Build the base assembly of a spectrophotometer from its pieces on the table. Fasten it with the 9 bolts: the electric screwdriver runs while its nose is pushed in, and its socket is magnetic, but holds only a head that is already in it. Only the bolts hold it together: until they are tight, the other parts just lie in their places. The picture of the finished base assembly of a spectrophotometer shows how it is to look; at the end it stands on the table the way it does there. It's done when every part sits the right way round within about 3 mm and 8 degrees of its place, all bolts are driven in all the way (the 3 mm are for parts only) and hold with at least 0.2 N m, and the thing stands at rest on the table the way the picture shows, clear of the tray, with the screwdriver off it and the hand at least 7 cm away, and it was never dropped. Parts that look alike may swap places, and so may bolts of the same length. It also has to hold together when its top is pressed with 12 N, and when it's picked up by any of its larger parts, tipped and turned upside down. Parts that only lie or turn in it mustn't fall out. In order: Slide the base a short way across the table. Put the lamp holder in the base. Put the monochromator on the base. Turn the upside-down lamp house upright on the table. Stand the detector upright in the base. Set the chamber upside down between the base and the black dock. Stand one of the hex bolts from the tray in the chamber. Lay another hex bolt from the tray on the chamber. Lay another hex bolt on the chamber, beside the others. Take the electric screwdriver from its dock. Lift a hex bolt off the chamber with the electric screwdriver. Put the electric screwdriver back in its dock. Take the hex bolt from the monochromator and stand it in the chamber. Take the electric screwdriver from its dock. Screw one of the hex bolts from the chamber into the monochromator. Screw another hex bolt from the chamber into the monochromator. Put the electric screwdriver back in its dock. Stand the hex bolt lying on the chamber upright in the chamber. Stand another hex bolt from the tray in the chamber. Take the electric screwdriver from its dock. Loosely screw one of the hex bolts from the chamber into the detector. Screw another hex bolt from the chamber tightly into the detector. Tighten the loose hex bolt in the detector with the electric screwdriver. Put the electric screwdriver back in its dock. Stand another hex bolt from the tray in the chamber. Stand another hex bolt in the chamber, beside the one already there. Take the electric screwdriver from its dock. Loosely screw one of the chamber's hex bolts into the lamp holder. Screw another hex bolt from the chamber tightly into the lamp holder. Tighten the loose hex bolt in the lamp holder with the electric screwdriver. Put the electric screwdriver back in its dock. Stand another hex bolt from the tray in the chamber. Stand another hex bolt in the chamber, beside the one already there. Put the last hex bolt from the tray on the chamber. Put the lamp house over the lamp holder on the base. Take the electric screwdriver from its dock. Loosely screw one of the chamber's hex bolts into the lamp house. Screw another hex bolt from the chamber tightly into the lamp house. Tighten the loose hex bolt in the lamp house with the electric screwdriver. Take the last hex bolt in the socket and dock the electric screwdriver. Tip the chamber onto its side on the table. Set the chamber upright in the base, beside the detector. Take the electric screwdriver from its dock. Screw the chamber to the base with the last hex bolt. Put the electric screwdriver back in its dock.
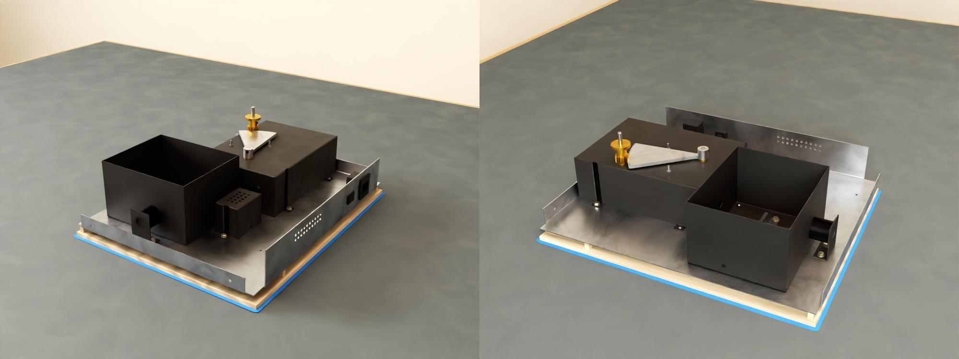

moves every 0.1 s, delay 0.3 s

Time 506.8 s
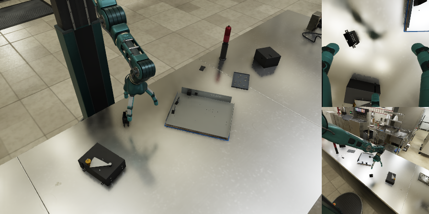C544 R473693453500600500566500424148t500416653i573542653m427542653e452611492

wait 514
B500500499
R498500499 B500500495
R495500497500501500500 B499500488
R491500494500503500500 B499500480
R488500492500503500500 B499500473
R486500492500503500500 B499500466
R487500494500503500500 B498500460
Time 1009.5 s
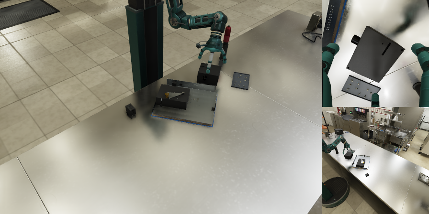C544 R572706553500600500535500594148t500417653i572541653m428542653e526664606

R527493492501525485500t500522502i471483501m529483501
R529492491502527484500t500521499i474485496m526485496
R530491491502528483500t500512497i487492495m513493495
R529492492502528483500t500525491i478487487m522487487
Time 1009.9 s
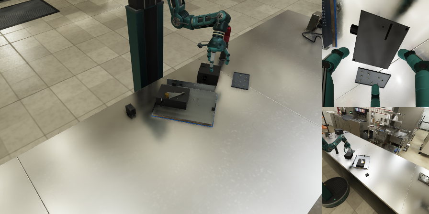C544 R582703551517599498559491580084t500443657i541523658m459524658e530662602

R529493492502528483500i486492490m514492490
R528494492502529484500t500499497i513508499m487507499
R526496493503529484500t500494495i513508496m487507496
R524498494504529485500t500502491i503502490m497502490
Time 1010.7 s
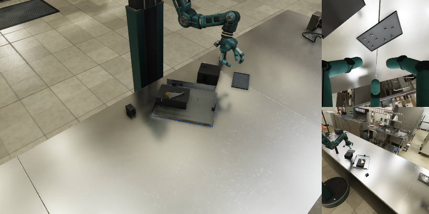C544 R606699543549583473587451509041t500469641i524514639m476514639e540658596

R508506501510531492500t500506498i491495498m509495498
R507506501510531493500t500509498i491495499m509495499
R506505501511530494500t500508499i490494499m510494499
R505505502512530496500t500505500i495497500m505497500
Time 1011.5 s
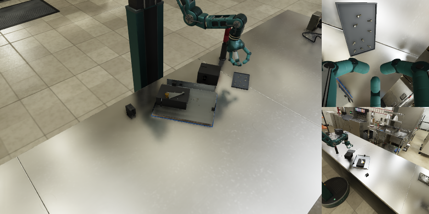C544 R613703543533584456544445429021t500479637i516509637m484509637e547653592

R503503502514530499500t500503498i495497497m505497497
R503503503514530499500t500506496i490494494m510494494
R503502503514530499500t500508495i489494492m511494492
R503502502514529499500t500500502i503502502m497502502
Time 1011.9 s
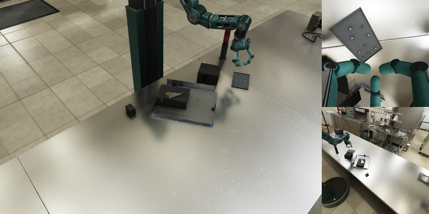C544 R614705545516591463505462408017t500482636i514508636m486508636e551649588

R503502502514529499500
R502502502514530499500i507504505
R502502502514529499500
R503502502513527499500
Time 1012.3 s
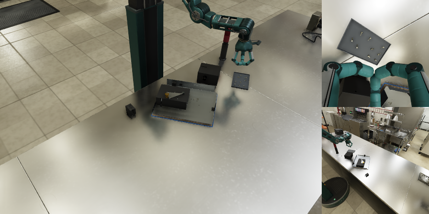C544 R615706546504598478462481409009t500485635i511506634m489506634e554645583

R502502501510522500500
R501502501507516500500
R501501501505509499500
hold
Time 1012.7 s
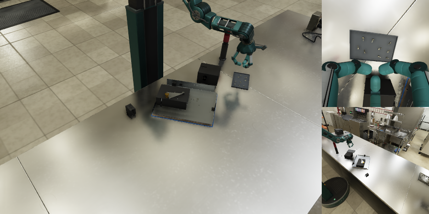C544 R616707547499600496430497429015t500484637i514508636m486508636e553643580

hold
hold
hold
hold
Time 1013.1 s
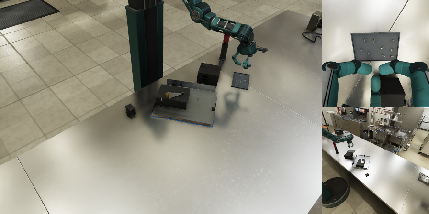C544 R616707548500600501424501435015t500484637i514508636m486508636e553643579

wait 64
R500501500500502500500
R500503499500505500500
R500506498500510500500
R500509497500514500500
R501510497500516500500
R501511497499518500500
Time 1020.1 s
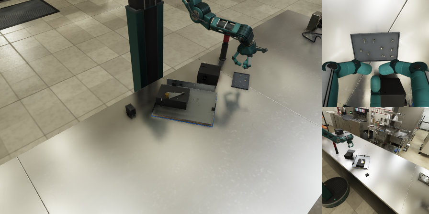C544 R616708548500600501421501439015t500484637i514508636m486508636e552644580

R501512497499518500500
R501512496500518500500
R501512496500519500500
R501512497500519500500
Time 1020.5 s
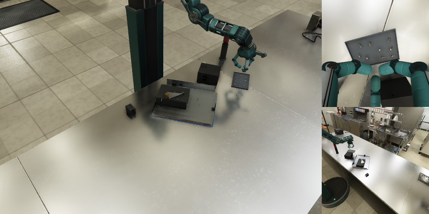C544 R616713546500600500408500460015t500484637i514508636m486508636e550646582

R501512497499518500500
R502512497499518500500
R501512497500518500500
R501511497500517499500
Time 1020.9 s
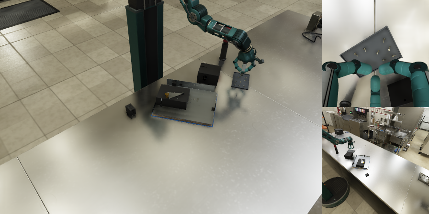C544 R617718544500600501401500487015t500484637i514508636m486508636e550648584

R501509497499515499500
R501507498499511500500
R501504499500507500500
R501502500500503500500
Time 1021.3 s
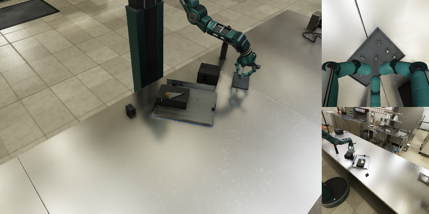C544 R617723543500600501401500513015t500484637i514508636m486508636e550648585

hold
hold
hold
hold
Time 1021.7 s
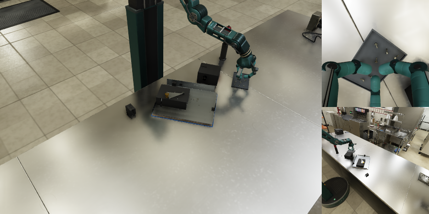C544 R618725543500600500403500522015t500484637i514508636m486508636e550648585

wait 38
R500502499500501500500t500502499i499499499m501500499
R499508499500502500500t500504498i496498497m504498498
R499512499500503500500t500506496i493496495m507496495e505492497
R499514499500503500500t500506496i491495494m508495494
R500513498t500498501i502501502m498501502
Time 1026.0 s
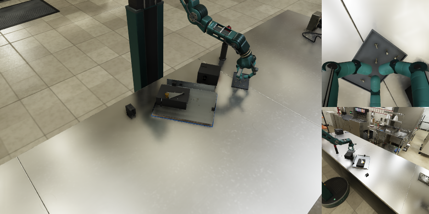C544 R617726543500600500403500524013t500485636i513507636m487507635e551648585

R499511499500501500500t500496503
R500507499
R500508501
R501506501t500500501
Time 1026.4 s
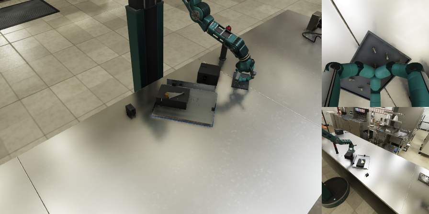C544 R617731542500600500404500526007t500487635i510506634m490506634e554644582

R500503500
R500501500i500500501
hold
Rm500500501
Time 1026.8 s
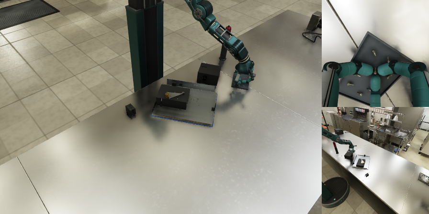C544 R617734542500600500404500527011t500486636i512507636m488507636e556641581

hold
Rt500499501
Rt500501500i499499500m502499500
Rt500503498i496498497m504498497
Rt500506496i492495494m508495494
Rt500508495i490494493m510494493
Rt500505497i493496496m507496496
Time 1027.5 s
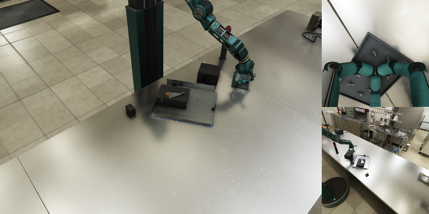C544 R617734542500600500404500527008t500487636i511506636m489506636e556641581

Rt500504498
Rt500505498i493496495m506496496
R500501500t500505497m507496495
Rt500506496i492495493m508496494
